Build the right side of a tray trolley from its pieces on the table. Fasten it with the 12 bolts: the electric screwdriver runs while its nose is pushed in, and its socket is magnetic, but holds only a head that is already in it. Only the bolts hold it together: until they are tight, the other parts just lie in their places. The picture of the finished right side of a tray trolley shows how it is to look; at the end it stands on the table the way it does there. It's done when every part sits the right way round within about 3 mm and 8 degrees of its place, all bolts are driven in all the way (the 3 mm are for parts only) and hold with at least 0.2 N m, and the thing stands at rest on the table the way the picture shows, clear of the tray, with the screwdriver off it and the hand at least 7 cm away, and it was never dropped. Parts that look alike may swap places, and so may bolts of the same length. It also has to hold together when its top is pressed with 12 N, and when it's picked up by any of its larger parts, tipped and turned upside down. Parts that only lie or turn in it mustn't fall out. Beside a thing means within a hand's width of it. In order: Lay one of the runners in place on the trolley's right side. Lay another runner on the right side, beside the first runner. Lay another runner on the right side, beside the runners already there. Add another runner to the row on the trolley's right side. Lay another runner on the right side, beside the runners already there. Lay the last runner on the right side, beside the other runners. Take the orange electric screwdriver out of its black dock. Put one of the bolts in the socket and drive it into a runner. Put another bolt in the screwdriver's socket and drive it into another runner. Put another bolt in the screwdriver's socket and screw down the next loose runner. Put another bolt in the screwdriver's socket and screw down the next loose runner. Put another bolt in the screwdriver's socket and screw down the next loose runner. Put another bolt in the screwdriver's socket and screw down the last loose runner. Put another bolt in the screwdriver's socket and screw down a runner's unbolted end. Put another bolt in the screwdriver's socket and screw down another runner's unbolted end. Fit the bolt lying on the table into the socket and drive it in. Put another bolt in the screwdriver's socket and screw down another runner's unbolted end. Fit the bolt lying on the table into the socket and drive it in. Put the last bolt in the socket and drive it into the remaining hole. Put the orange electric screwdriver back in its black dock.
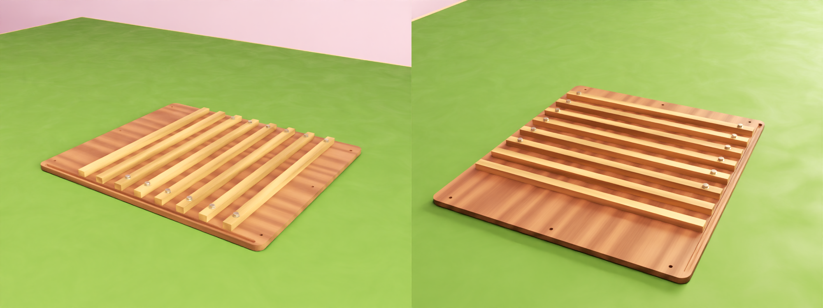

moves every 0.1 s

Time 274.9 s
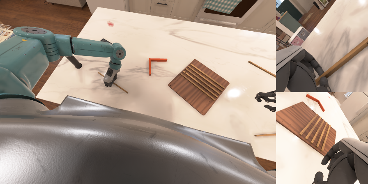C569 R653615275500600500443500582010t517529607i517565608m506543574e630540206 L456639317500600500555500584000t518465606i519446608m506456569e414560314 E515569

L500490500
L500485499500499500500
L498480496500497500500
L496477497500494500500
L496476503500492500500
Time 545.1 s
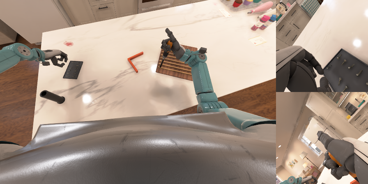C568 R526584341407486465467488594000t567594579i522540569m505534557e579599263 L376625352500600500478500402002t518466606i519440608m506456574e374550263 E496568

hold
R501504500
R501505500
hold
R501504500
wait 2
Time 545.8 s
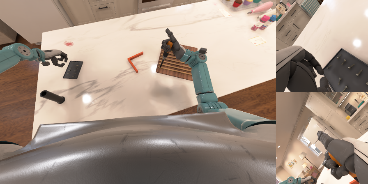C568 R526584341407486466468488594000t567594579i522540569m505535558e579599263 L376625352500600500478500402002t518466606i519440608m506456574e374550263 E496568

hold
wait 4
Re491503498
hold
R501502499
R503501496500500502500
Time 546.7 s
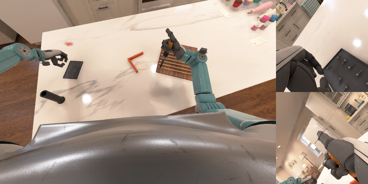C568 R527584340407486466468487594000t567594579i522540569m505535558e577600263 L376625352500600500478500402002t518466606i519440608m506456574e374550263 E496568

R508501490505500505500
R512502484509500507500
R514505480511500509500
R516506478512500510500
R516508478512500510500e501503489
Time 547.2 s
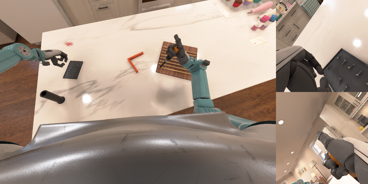C568 R532584332409481463471467590000t567594579i522540569m505535558e574602258 L376625352500600500478500402002t518466606i519440608m506456574e374550263 E496568

R514508480511500509500e505501491
R510507486508500507500
R506504491505499504500
R504500495
R503494497
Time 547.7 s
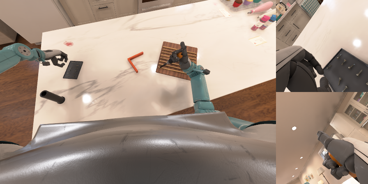C568 R537586324411477460474452584000t567594579i522540569m505534557e575603255 L376626352500600500478500402002t518466606i519440608m506456574e374550263 E496568

R502486497
R501481498
R501481499500500501500
R501485500
R500492500500500500500
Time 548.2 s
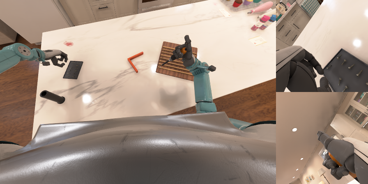C568 R538578324412476460475453584000t567594579i522540569m505534557e576603253 L376625352500600500478500402002t518466606i519440608m506456574e374550263 E496568

R500497500
hold
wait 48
L501500501500499500500
L501500503500497500500
L501500507500493500500
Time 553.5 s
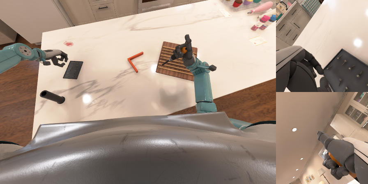C568 R538577324412476460475453584000t567594579i522540569m505534557e576603253 L377626352500600500480500402002t518466606i519440608m506456574e374550263 E496568

L502500510500489500500
L503500513500486500500
L503500516500483500500e507495515
L502500516500484500500
L502499513500486500500
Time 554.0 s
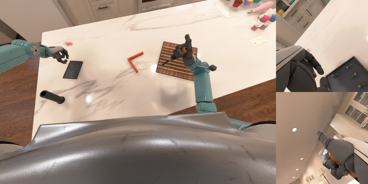C568 R538577324412476460475453585000t567594579i522540569m505534557e576603253 L378625359500600500506500400002t518466606i519440608m506456574e378548269 E496568

L502499509500490500500
L502500506501493500500
hold
hold
L500500500
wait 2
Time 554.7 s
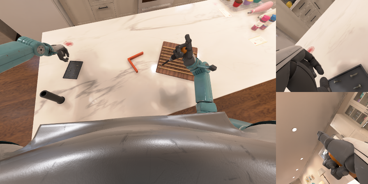C568 R538577324412476460475453584000t567594579i522540569m505534557e576603253 L379625362500600500517500401002t518466606i519440608m506456574e379548272 E496568

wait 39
L501501500500501500500
L502502499501505500500
L502505499502509500500t500499501i500501500
L503507499503514500500
L504508499505517500500t499500500i500501499
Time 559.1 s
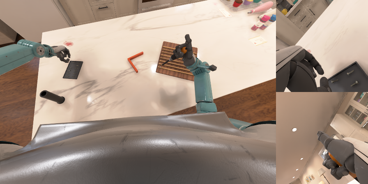C568 R538577324412476460475453584000t567594579i522540569m505534557e576603253 L380627362500600503504503400001t518465607i519441608m506456574e379550271 E496568

L504508499505518500500t500498498i500503498m500500499
L503509499505517500500t500496498i500505498m500500497
L504510499504516500500t501495498i501505498
L503510499504513500500m500500497
L501510499503508500500t500502502i500497502m500500502
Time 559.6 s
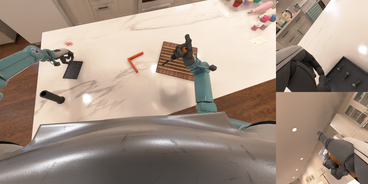C568 R538577324412476460475453584000t567594579i522540569m505534557e576603253 L382632362503599511475511404000t518461604i519446606m507456571e381558269 E496568

L500510499501504500500
L500507499i499497502
L500504499m500500502
L499502498
L499502497
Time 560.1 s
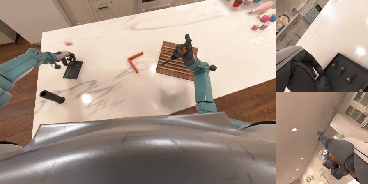C568 R538577324412476460475453584000t567594579i522540569m505534557e576603253 L382635361503599512472512405000t518464607i518443608m507456574e383561270 E496568

L499501496
L499501497
L500501498
hold
L500501500
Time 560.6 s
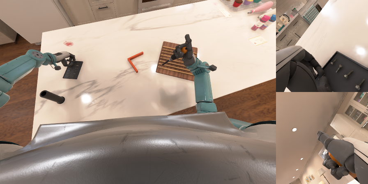C568 R538577324412476460475453584000t567594579i522540569m505534557e576603253 L381636360503599512472512405000t518464607i518443608m507456574e382561269 E496568

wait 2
Lt499500500
hold
Lt500496500i501505500
hold
Lt500496500i500505500
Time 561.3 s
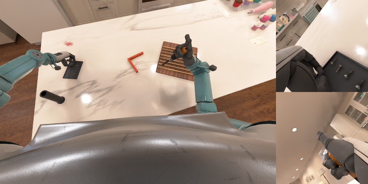C568 R538577324412476460475453584000t567594579i522540569m505534557e576603253 L381636360503599511472512405000t518461606i519446608m507456574e382561269 E496568

Lt500497500i500503499
Lt500501500i500501500
Lt501499498i501503498m500500499
Lt501497497i501505497m500500497
Lt501495497i501505497
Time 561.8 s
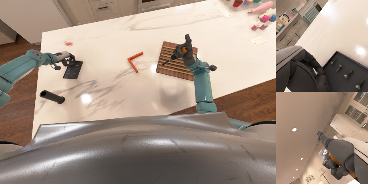C568 R538577324412476460475453584000t567594579i522540569m505534557e576603253 L381636360503599511472512405000t518461606i519448608m507456573e382561269 E496568

Lm500500497
Li501505497m500500497
Lm500500497
L500498499m500500497
L500495499m500500497
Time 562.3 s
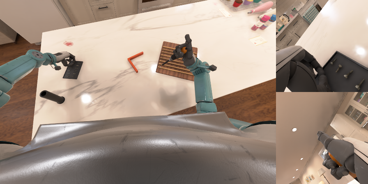C568 R538577324412476460475453584000t567594579i522540569m505534557e576603253 L382636360503599511472512405000t518461606i519448608m507456569e382561268 E496568

L499491500m500500497
L499488501m500500497
L500485500m500500497
L500484499
L499486500m500499498
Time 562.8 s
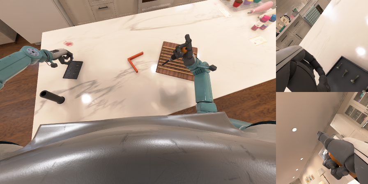C568 R538577324412476460475453584000t567594579i522540569m505534557e576603253 L381629360503599512472512405000t518460606i519448608m507456564e379557267 E496568

L500491500e497491500
hold
hold
hold
hold
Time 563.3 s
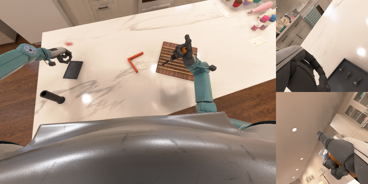C568 R538577324412476460475453584000t567594579i522540569m505534557e576603253 L381627360503599512472512405000t518460606i519448608m507455563e378555267 E496568

hold
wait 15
L501499500
L503497499500499500500
L507494497500497500500
L512491494500494500500
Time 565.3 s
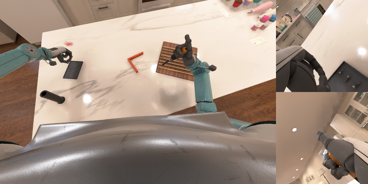C568 R538577324412476460475453584000t567594579i522540569m505534557e576603253 L383626360503599512474512404000t518460606i519448608m507455563e377553266 E496568

L515489492500492500500
L520487490500491500500
L523486489499490499500
L524486489499490499500
L523486489500489500500
